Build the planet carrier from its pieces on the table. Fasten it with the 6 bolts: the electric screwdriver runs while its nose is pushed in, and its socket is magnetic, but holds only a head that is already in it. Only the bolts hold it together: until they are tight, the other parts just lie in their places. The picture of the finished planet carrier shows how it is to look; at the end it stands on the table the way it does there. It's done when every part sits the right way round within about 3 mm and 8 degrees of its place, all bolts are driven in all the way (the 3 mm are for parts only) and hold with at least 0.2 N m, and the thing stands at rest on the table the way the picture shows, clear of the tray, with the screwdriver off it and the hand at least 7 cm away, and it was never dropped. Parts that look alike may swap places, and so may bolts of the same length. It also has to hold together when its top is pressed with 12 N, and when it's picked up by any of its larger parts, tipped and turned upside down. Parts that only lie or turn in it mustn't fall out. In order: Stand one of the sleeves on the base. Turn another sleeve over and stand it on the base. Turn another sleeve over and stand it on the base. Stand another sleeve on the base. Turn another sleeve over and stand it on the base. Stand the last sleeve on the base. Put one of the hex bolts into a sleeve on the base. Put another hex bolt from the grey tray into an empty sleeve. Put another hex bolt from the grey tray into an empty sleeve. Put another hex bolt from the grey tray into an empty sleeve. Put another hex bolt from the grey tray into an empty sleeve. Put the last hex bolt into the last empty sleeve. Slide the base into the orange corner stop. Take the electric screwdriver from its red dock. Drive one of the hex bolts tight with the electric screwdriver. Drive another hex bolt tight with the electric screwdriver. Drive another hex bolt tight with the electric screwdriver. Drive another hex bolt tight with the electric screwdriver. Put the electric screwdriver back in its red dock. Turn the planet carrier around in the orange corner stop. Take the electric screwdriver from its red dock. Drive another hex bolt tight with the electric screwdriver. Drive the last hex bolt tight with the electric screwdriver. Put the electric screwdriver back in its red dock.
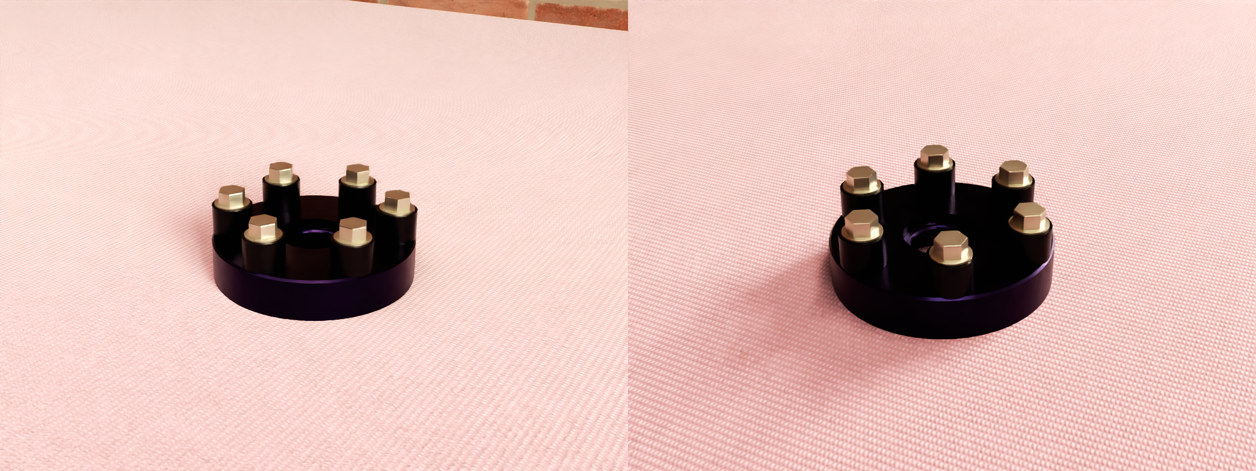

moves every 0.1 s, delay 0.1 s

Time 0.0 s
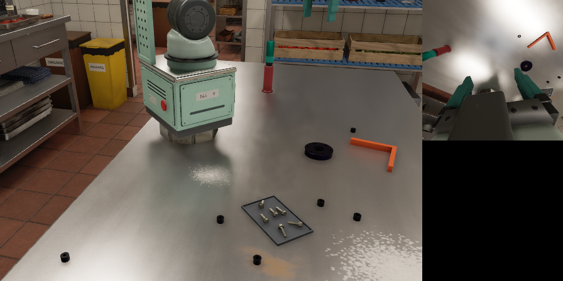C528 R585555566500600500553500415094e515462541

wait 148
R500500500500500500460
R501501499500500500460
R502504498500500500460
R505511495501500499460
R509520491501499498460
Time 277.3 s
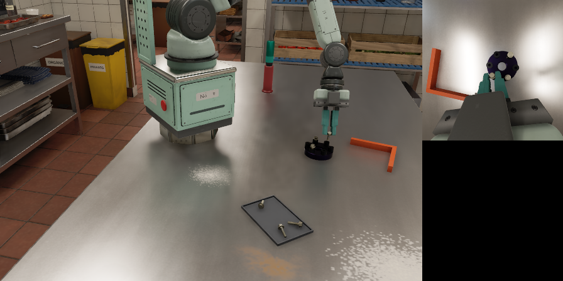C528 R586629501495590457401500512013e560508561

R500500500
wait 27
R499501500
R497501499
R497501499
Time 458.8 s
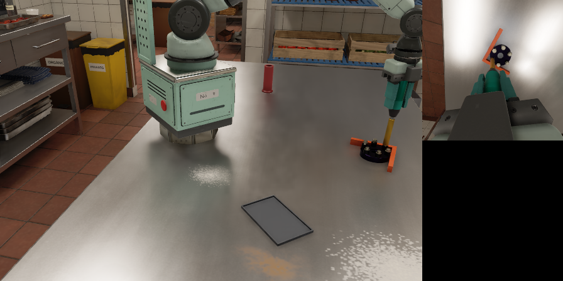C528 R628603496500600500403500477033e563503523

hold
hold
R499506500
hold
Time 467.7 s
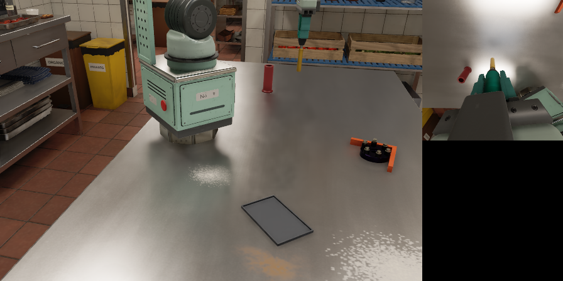C528 R577574596500600500507500400033e522469558

R476493547500481500500
R476493547500481500500
R475494549500481500500
R477496547500482500500
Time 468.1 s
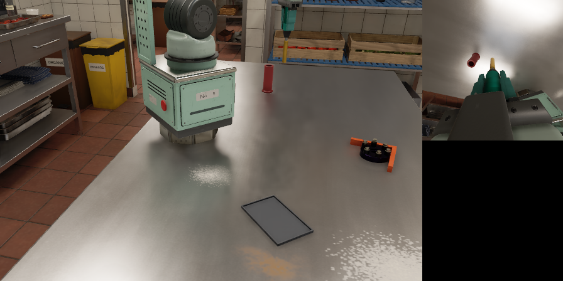C528 R568572614500600500532500405033e520470563

R479499543500483500500
R485507532501487500500
R490514522501491500500
R495515511
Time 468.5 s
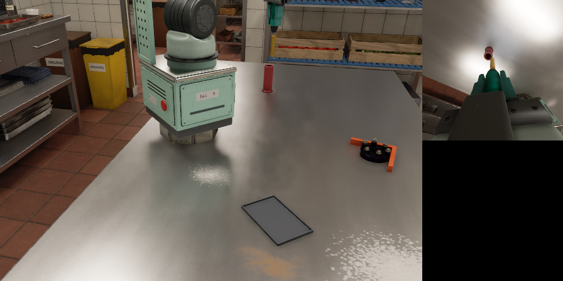C528 R559572631500600500553500415033e520474572

R498509504500499500500
R500504500
R500501500
hold
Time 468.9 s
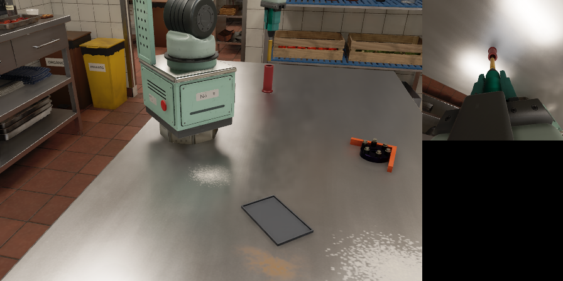C528 R558577634500600500557500418033e521477575

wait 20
R500501500
R501504500
R501510500
R501515500
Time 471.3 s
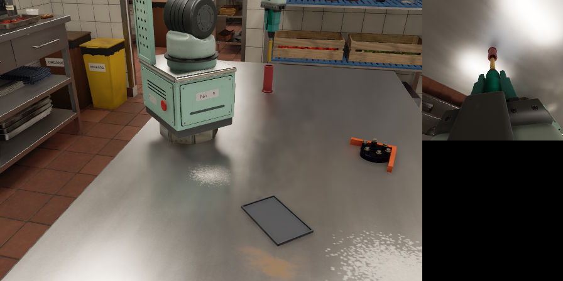C528 R558578634500600500557500418033e521477575

R500520499
R500524500
R500529499
R500531499
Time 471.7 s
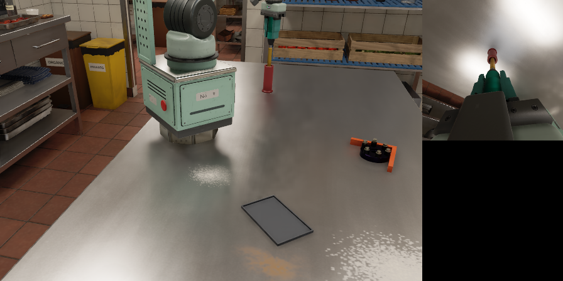C528 R558586634500600500557500418033e523480578

R500531500
R500530501
R500527500
R500522499
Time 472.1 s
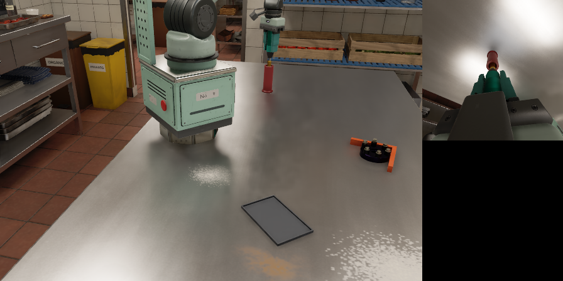C528 R558601634500600500557500418033e527488583

R500518499
R500513500
R500508500
hold
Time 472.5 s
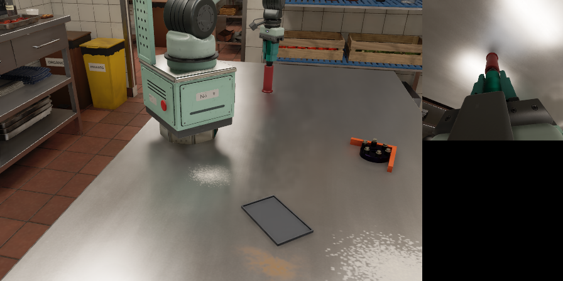C528 R558608634500600500557500418033e529491586

R501501500
hold
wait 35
R501501500500500499529
hold
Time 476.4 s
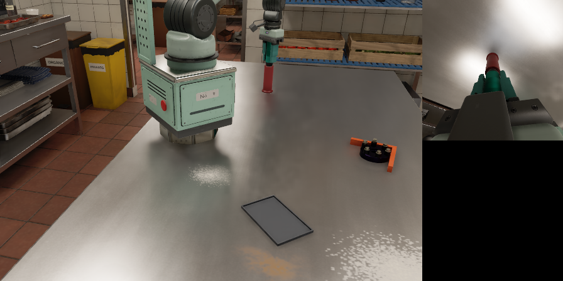C528 R558609634500600500557500418033e529492586

hold
R501501499500500500500
hold
hold
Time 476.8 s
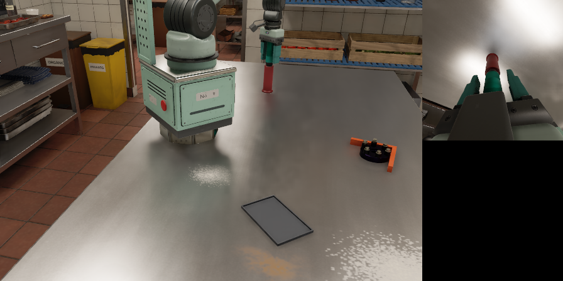C528 R558609634500600500557500418062e529492586

R499500500
R499498500
R499491501
R500479501
R500467501
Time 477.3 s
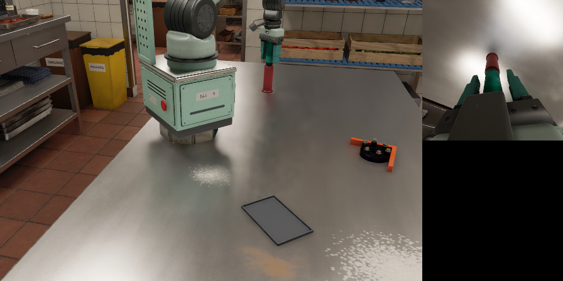C528 R558606634500600500557500418062e528489584

R500456500
R500450500
R500453499
R501461499
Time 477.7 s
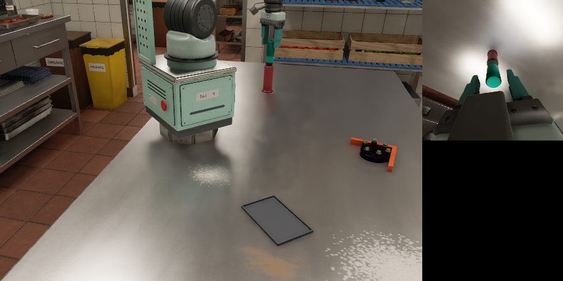C528 R558590634500600500557500418062e524482579

R502474498500501500500
R503486493500503500500
R507494483500506500500
R512497471500510500532
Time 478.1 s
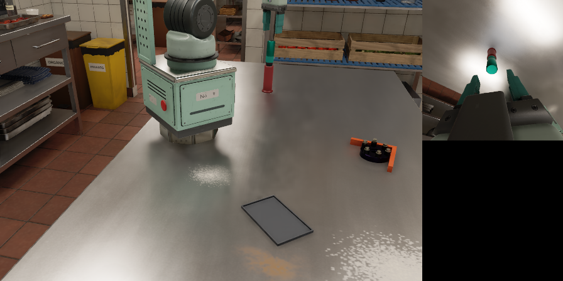C528 R559578632500600500555500416062e521476573

R518498460500514500500
R520499455500517500500
R521498450500519500500
R521498449500518500500
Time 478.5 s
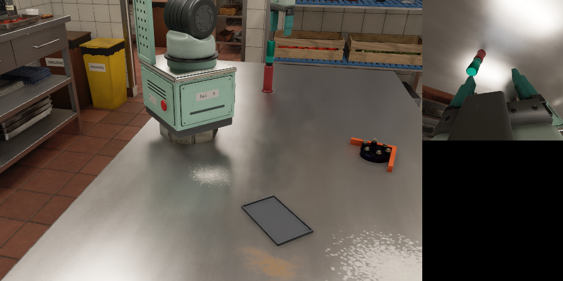C528 R565577618500600500538500408090e521472567

R522499448499518500500
R523501448499519500500
R522505450500519500500
R522509449500518500500
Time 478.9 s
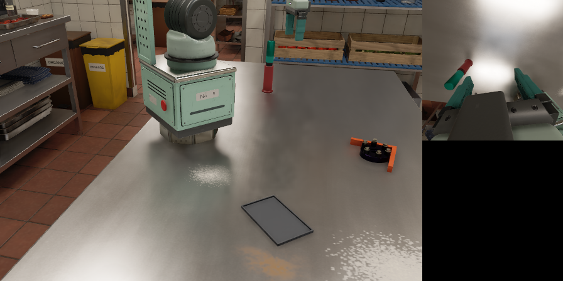C528 R576577593500600500508500400094e523469556

R521512452500517500500
R522515451500518500500
R521516452500518500500
R521516451499518500500
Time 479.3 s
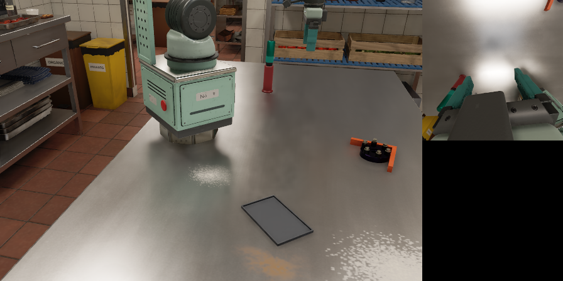C528 R584582576500600501486501401094e527469552

R520515453499517500500
R521516452500517500500
R521517450500518500500
R521517451500518500500
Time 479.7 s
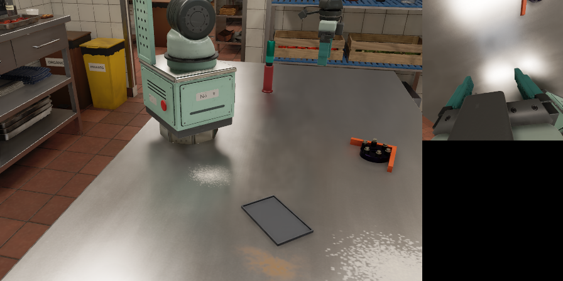C528 R593588555500600500461500408094e535473547

R520518454500518500500
R520519454500517499500
R520523454499517499500
R519525457499516500500
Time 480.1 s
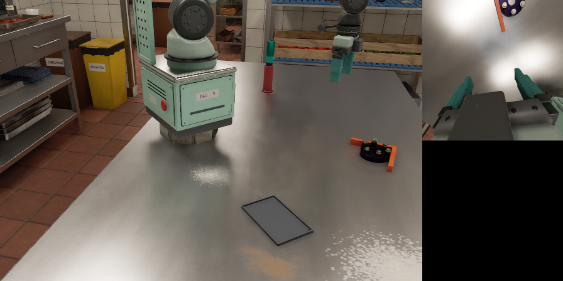C528 R602597532500600500436500423094e547482538

R518527457500515500500
R518528458500515500500
R518529457500516500500
R518529458500516499500
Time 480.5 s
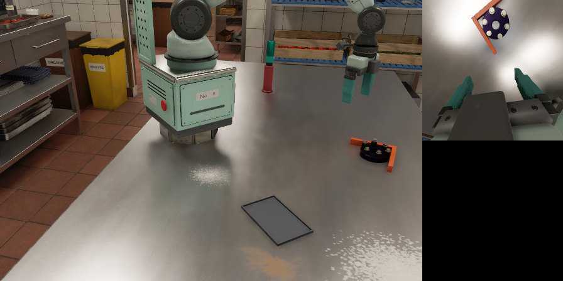C528 R609607517500600500422500437094e555490532

R518529458500516499500
R516528461500514499500
R513527469500511500500
R509524478500508500500
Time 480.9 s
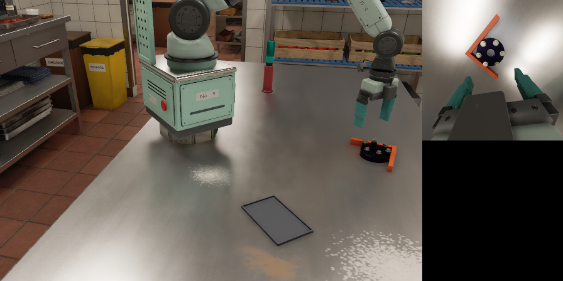C528 R617621498500600500409500458094e565507521

R506517488
R503509494499502499500
hold
hold
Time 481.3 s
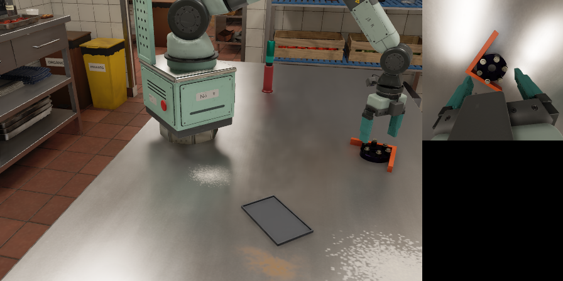C528 R619627493500600500407500464094e567512519

hold
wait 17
R500501500
R500504500
R500508500
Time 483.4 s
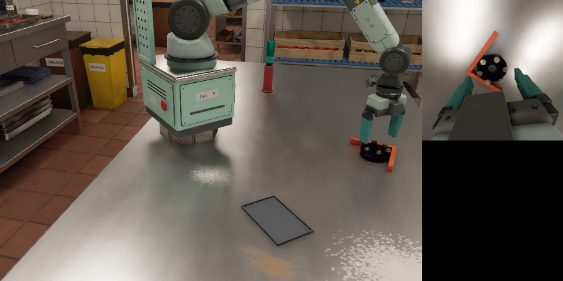C528 R619627493500600500407500464094e567511520

R501516500
R501521501
R500519501
R500511500
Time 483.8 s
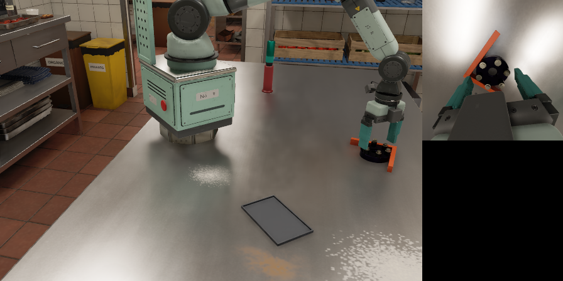C528 R620634493500600500407500464094e570517519

hold
hold
R500500500500500500460
R500500500500500500460
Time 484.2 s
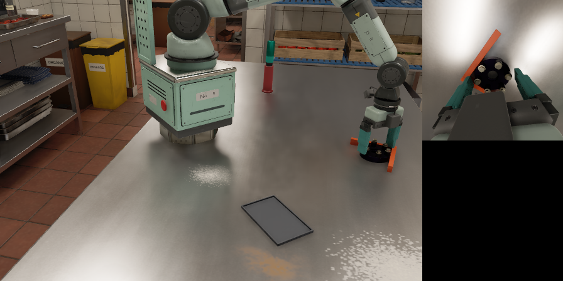C528 R620636493500600500407500464094e570518519

R500500500500500500460
R500500500500500500460
R500500500500500500460
R500500500500500500460
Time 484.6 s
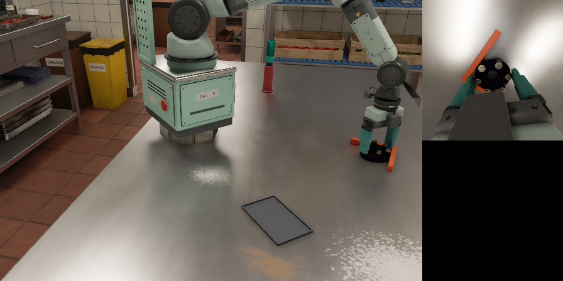C528 R620636493500600500407500464083e570518519

hold
hold
hold
hold
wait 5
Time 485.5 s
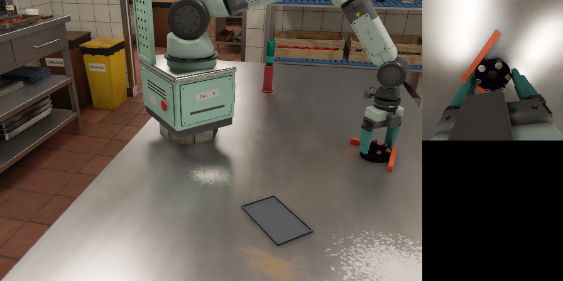C528 R620636493500600500407500464083e570518519

hold
hold
hold
hold
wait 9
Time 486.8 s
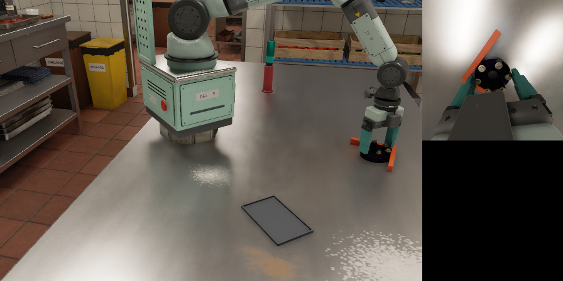C528 R620636493500600500407500464083e570518519

hold
hold
hold
hold
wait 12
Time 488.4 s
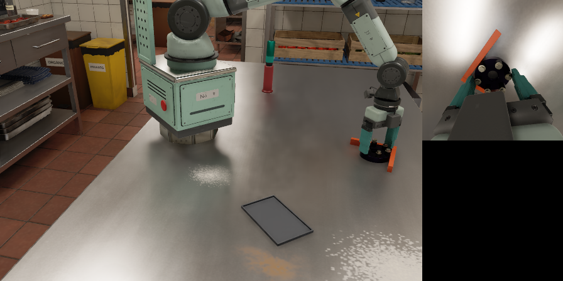C528 R620636493500600500407500464083e570518519

hold
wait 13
R499498500
R497496499
R496495499
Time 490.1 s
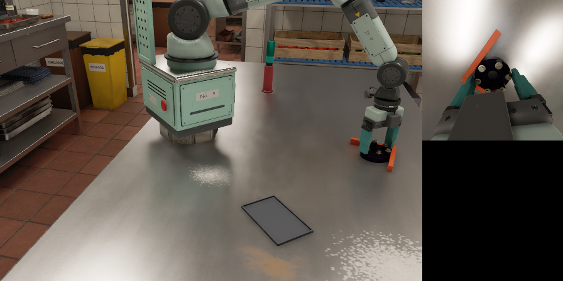C528 R619636493500600500407500464083e570518519

R497494498
R498495499500498500500
R500496499500495500500
R501497500500488500500
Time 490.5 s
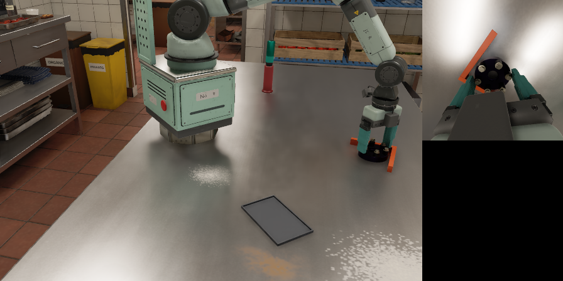C528 R618635493500600500407500463083e569516518

R501497499500480500500
R500497499500469500500
R500497500500460500500
R500498500500456500500
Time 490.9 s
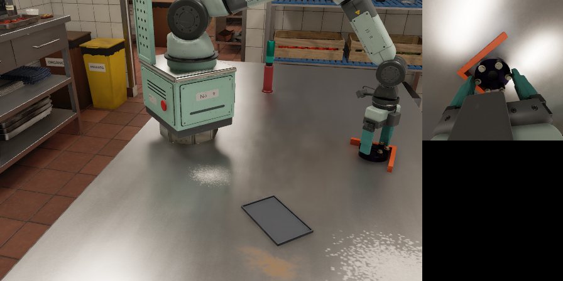C528 R618635492500600500427500432083e568515514

R500498501500454500500
R500498500500453500500
R500498500500452500500
R500498500501452500500
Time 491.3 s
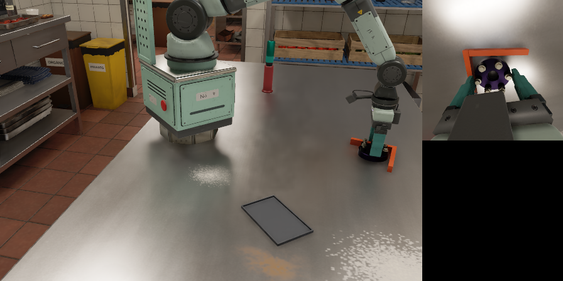C528 R618635493500600499486499401083e567515508

R500497500500452500500
R500497500500452500500
R501498501500452500500
R501498500500453500500
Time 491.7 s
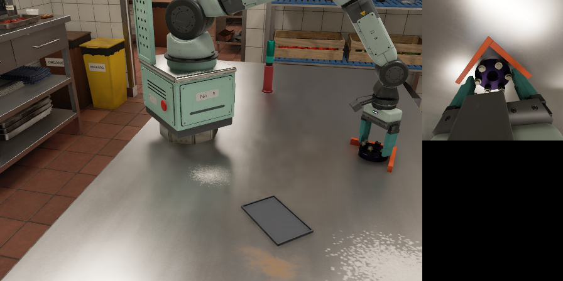C528 R618635493501600500546500411083e565515502

R500498500500452500500
R500498500500453500500
R500498500500456500500
R500497500500465500500
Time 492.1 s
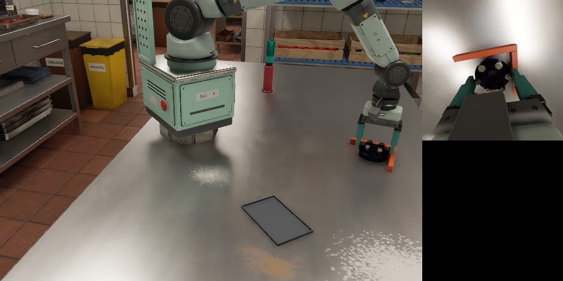C528 R618635493500600500595500469083e563516495

R500498500500474500500
R500498500500484500500
R500498500500492500500
R501500501
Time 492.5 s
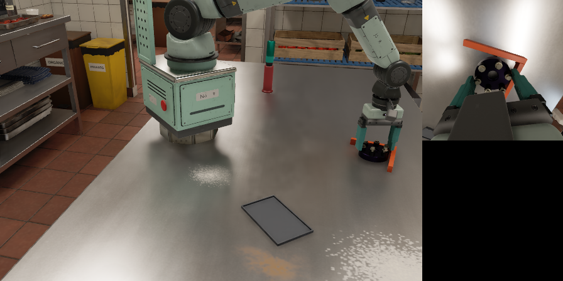C528 R618635493500600500600500501083e562517492

R502502501
R503502501500500500500
R503500501
R504499502
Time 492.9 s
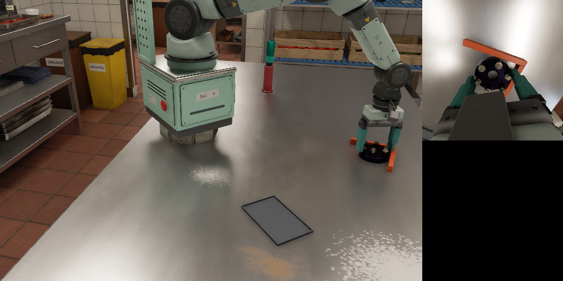C528 R619636493500600500600500504083e563518492

R504500501
hold
hold
hold
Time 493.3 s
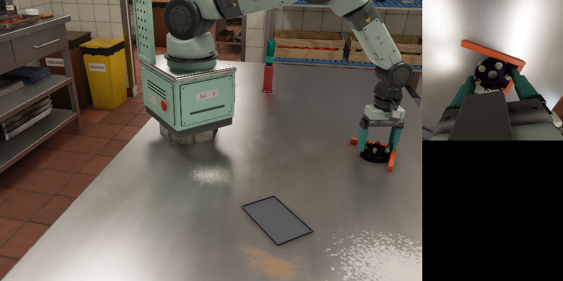C528 R620636493500600500600500504083e563519493

hold
hold
hold
hold
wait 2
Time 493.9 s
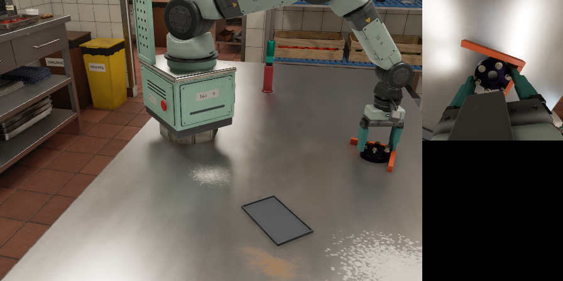C528 R620636493500600500600500504083e563519493

hold
hold
hold
hold
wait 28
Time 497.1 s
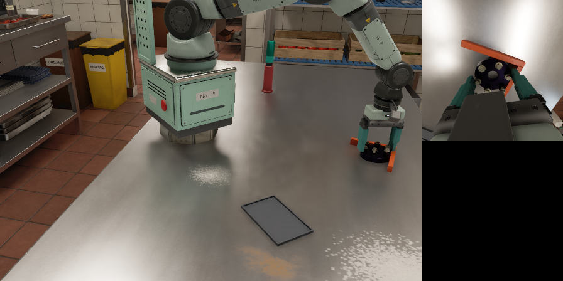C528 R620636493500600500600500504083e563519493

hold
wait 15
R501500500500500499514
R501500500500500499505
hold
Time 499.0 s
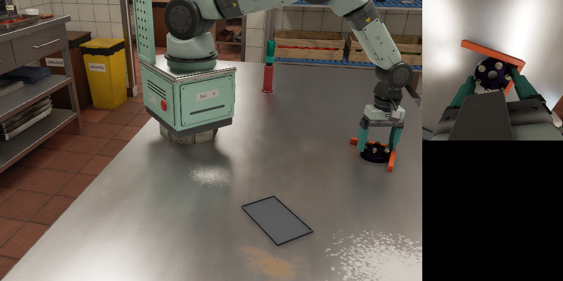C528 R620636493501600500600499504094e563519493

R499501500500500500500
hold
hold
R499499500
R498498500
